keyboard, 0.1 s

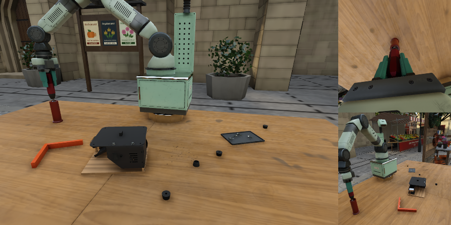R -588 154 891, 0 100 0, 52 0 85, 30. Camera 353, 0 32 95, 100 0 0

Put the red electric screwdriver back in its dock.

> d1 f7 x30
